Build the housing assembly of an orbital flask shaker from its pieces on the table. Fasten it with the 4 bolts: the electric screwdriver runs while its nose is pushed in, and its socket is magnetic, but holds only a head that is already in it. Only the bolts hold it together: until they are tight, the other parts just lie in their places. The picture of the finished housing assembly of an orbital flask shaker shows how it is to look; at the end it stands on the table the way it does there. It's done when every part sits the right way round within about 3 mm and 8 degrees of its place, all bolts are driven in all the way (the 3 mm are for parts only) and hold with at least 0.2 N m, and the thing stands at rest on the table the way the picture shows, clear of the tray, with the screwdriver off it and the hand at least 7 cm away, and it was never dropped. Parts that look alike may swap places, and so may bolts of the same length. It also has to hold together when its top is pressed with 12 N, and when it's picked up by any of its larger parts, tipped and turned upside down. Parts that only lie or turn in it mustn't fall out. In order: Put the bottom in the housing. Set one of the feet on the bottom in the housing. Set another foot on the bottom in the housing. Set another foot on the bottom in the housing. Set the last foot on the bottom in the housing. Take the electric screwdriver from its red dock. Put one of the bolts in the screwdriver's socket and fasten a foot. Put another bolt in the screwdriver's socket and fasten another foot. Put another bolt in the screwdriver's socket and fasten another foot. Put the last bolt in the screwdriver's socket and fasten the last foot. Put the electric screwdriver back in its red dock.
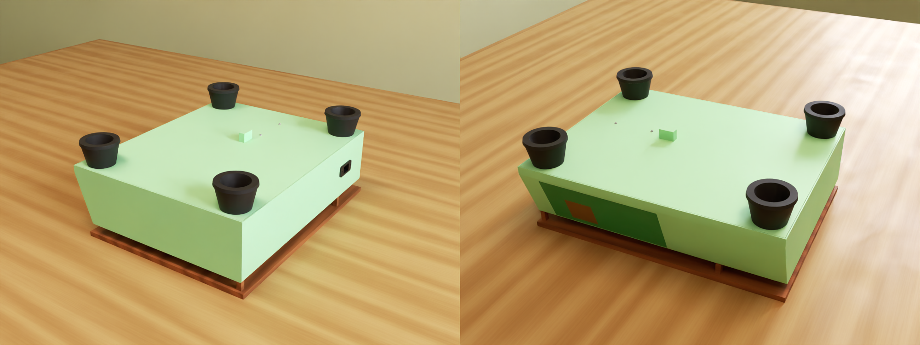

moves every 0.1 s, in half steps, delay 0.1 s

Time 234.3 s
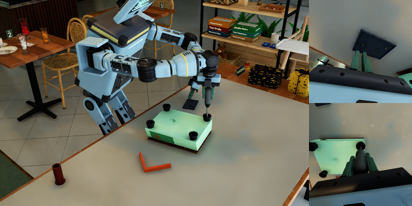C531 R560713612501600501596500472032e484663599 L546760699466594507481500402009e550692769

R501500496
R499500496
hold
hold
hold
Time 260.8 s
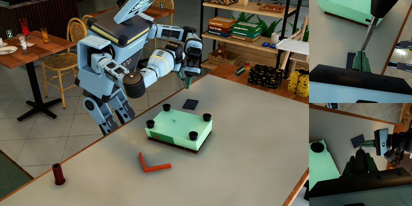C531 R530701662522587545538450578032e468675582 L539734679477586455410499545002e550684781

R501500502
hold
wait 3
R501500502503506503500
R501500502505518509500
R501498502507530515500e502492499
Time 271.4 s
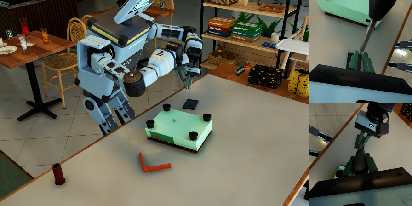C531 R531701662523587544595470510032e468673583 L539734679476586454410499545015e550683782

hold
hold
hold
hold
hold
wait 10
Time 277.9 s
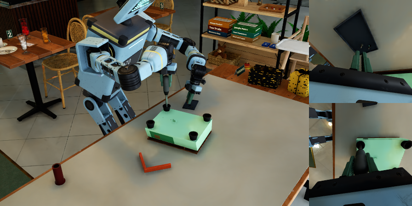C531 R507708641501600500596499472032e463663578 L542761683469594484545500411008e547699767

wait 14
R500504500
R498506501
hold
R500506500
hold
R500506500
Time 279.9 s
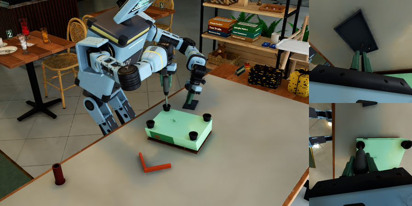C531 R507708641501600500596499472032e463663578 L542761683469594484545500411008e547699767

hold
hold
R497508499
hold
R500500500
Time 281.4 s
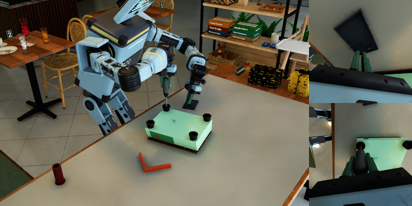C531 R507711641500600500596500472032e463664578 L542761683469594484545500411008e547699767

hold
L502500499
R502504499500500500500
hold
hold
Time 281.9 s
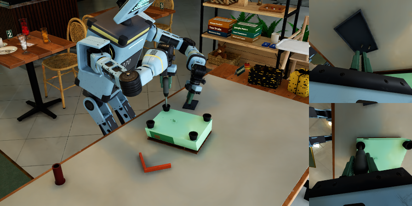C531 R507710641500600500596500472032e464671579 L542761683470594484545500411008e547699767

hold
hold
hold
hold
hold
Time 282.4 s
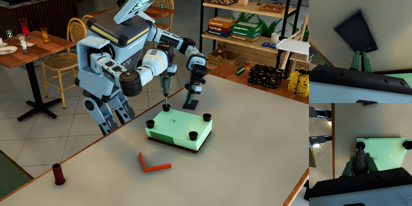C531 R507710641500600500596500472032e464671579 L542761683469594484545500411008e547699767

hold
R502506499
R502508499
R502508499
hold
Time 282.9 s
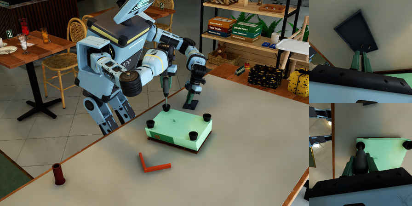C531 R507711641500600500596500472032e464671579 L542761683469594484545500411008e547699767

hold
hold
R501508502
R499508503
R497506499
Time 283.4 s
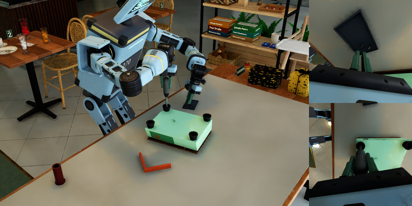C531 R507711642500600500596500472032e464671579 L542761683469594484545500411008e547699767

hold
R499508496
R501508496
hold
R501508497
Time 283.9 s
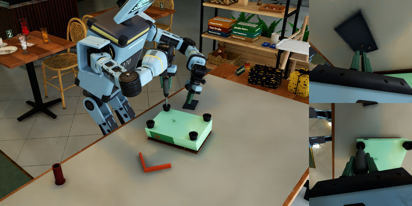C531 R507711641500600501596500472032e464671579 L542761683469594484545500411008e547699767

R502508499
hold
hold
R499506498
hold
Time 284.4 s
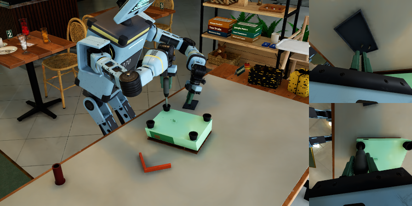C531 R507711642500600500596500472032e464671579 L542761683469594484545500411008e547699767

hold
hold
hold
Re502544508
hold
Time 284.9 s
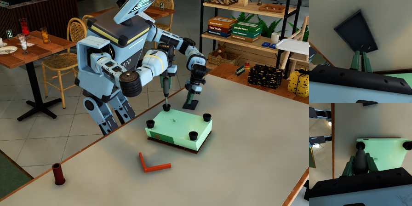C531 R507711642500600500596500472032e464671579 L542761683469594484545500411008e547699767

hold
hold
hold
hold
hold
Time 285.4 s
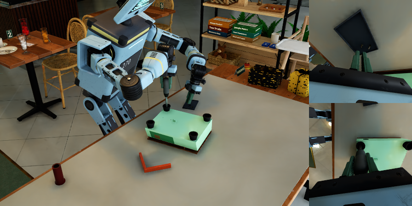C531 R507711642500600500596500472032e465677580 L542761683469594484545500411008e547699767

hold
hold
hold
hold
R499506498
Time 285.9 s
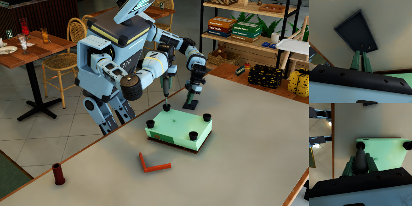C531 R507711642500600500596500472032e465677580 L542761683469594484545500411008e547699767

hold
R499508498
R501508497
hold
R500506500
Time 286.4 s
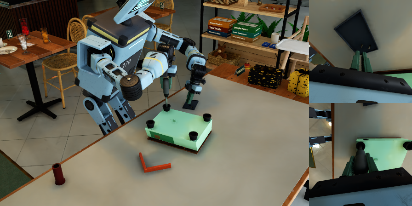C531 R507712641500600500596500472032e464677580 L542761683469594484545500411008e547699767

R497506499
hold
R497508497
R499508496
R501506496
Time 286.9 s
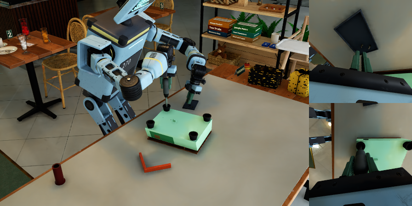C531 R507712641501600501596499472032e464677580 L542761683469594484545500411008e547699767

R503506495
R503508497
hold
R500506500
hold
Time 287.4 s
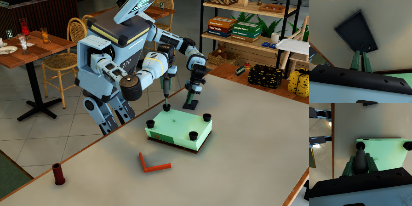C531 R507712641500600501596500472032e464677580 L542761683469594484545500411008e547699767

R499508498
hold
hold
hold
hold
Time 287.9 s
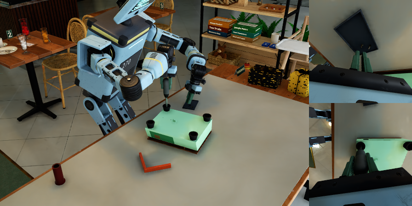C531 R507712641500600501596500473032e464677580 L542761683469594484545500411008e547699767

hold
Re500526506
hold
hold
hold
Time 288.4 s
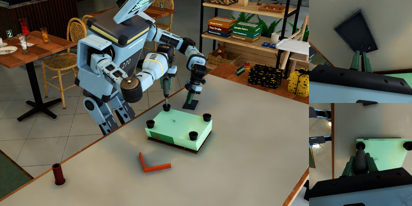C531 R507712641500600500596500472032e464680581 L542761683469594484545500411008e547699767

hold
hold
hold
hold
hold
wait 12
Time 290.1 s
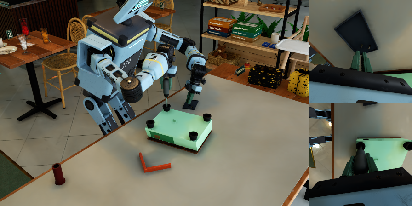C531 R507712641500600500596500472032e464680581 L542761683469594484545500411008e547699767

hold
hold
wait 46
L500504500
L500506500
L501510502
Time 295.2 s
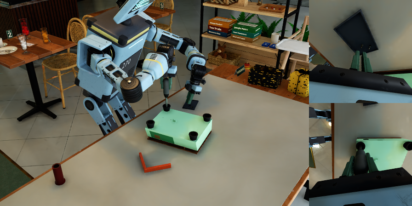C531 R507712641500600500596500472032e464680581 L542762683469594484545500411008e547699767

L503510501
L503512501
L500512500
L499510498
L501508497
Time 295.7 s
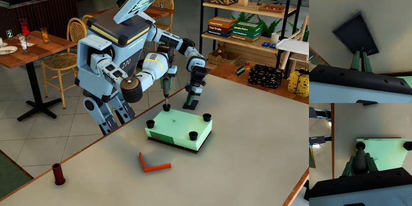C531 R507712641500600500596500472032e464680581 L542764684469594484545500411008e547701767

L499508498
L500508500
hold
L499504498
hold
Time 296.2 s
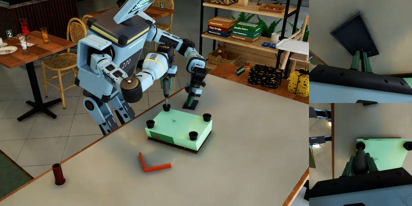C531 R507712642500600500596500472032e464680581 L542766683469594484545500411008e546701767

L497504499
L500504500
hold
L502502499
L499502498
L499504498
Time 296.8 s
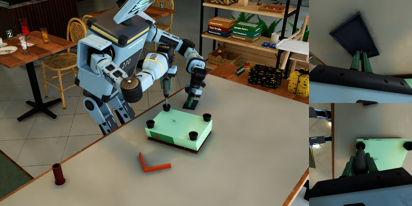C531 R507712642500600500596500472032e464680581 L542767683470594484545500411008e546702766

R500498500500500500500 L500500500
hold
hold
hold
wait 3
L500500500500500500492
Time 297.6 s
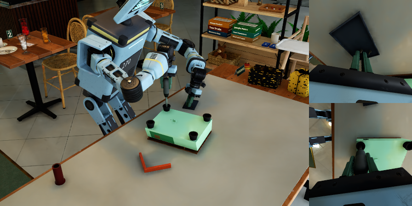C531 R507711642500600500596500472032e465680581 L542767683469594484545500411008e546702767

hold
hold
hold
hold
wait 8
R500498500 L500494500
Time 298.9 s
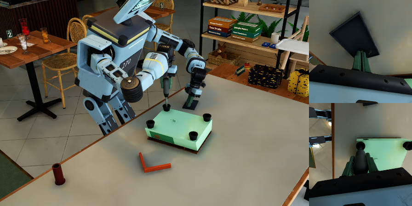C531 R507711642500600500596500472032e465680581 L542767683470594484545500411002e546702767

R500480500e501474496 L503476501
R503458501502498499500e502444493 L503456503499508498500
R507432502503488495500e501422491 L504444505501528491500
R513432506503476491500e499420492 L502446508503544484500
R525452513506462485500e497446497 L502452508504554480500
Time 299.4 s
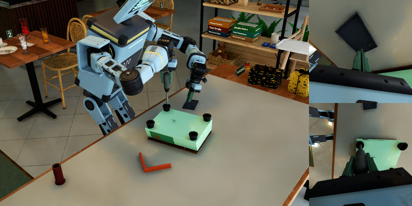C531 R508701642503600502598498479032e465670580 L542757684472595489532498405002e548697767

R533476518508450480500 L502460508503558478500
R537486522510444478500 L504464505501560479500
R535490522510442478500 L502468506499560479500
R534488520510444478500 L504466505496560480500
R536488520510444478500 L503470503494560481500
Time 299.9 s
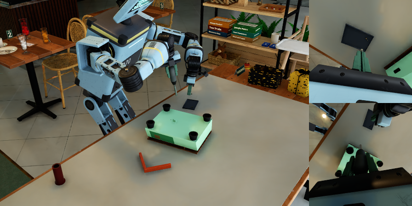C531 R517695647518597515594479526032e465665580 L543746686490599500477497403002e551688763

R536486520510442478500 L504470501491558480500
R533486518510442478500 L504470499489558480500
R532484519510444478500 L504474499488560483500
R532490521510446478500 L502478499485558486500
R534504527508448480500 L503478497483560487500
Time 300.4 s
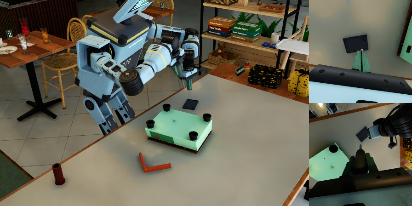C531 R527692653524591535562458566032e465670580 L544738686505599491427498432002e553683766

R531518530507458483500 L503480495482560489500
R524526528505476490500 L499482496480560492500
R514528518501492496500 L497484497479558492500e496490546
R506516511499498498500e505502503 L497484497477558495500
L497486497479560499500
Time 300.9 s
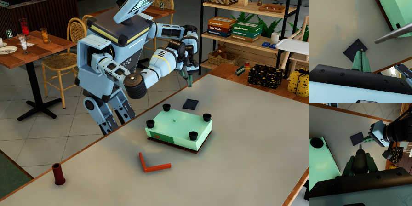C531 R533698659522587544539450578032e469677584 L544734685503595470402498482002e552680777

L495486497479560501500
L491492497478560503500
L489496491478558503500
L488502483482548502500
L482512472490528501500
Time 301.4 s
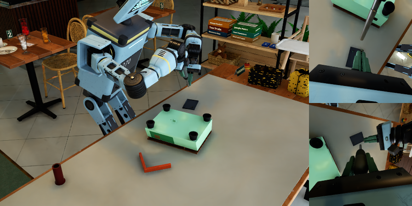C531 R533698660523587544538450578032e469676584 L542731683481587455407498536002e549681785

L481514468496512499500
L487510481
hold
hold
hold
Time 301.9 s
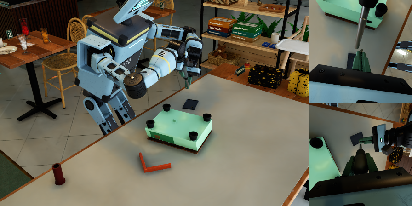C531 R533698659523587544538450578032e469676584 L539733679477586454410500545002e550684781

hold
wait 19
R496498499
R489498499
R484498501 L500500500
R482502504
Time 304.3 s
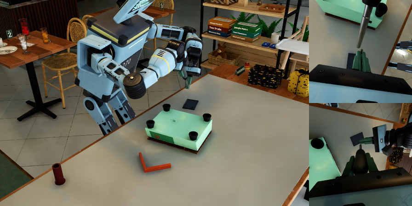C531 R532698659523587544538450578032e468676583 L539733679477586454410500545002e550684781

R487504506
R494504506
R497504503 L500498500
R499506503
R501506502
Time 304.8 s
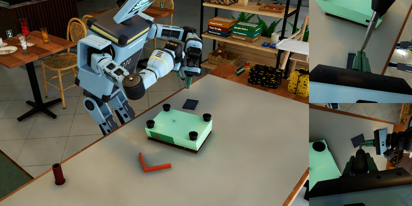C531 R529699661523587544538450578032e467677583 L539733679477586454410500544002e550684781

R501504502 L500500500
R501504502
R503504501
R503504501
R501502502
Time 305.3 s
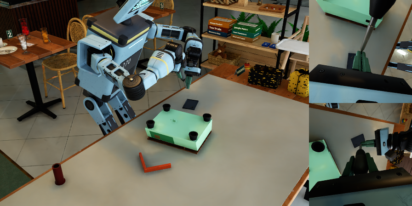C531 R530701661523587544538450578032e467678583 L539733679477586454410500544002e550684781

hold
hold
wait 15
R501498502
R500494500
R500492500
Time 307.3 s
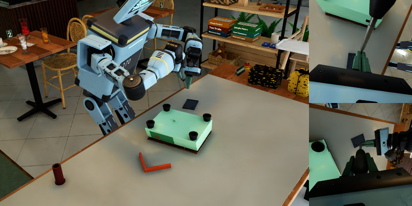C531 R530700661523587544538450578032e467678583 L539733679477586454410500545002e550684781

R500496500
R500500500
R501502502
hold
hold
hold
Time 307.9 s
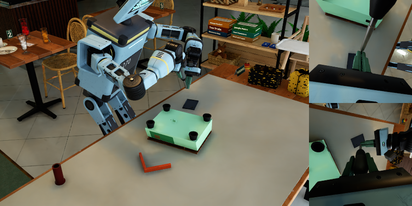C531 R530700661523587544538450578032e468678583 L539733679477586454410500545002e550684781

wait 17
R502500499504512505500
R503500501508524512500
R501500502509532516500
R501498502508534516500
R500498500508532516500
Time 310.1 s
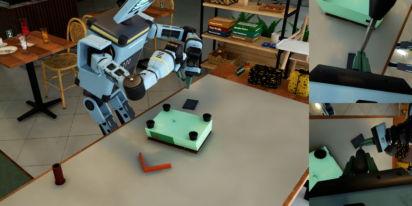C531 R530700662523586545557451566032e468678583 L539733679477586454410500544002e550684781

R500498500508532516500
R500498500510534518500
R500498500508532516500
R499498498508532516500
R499498498508532516500
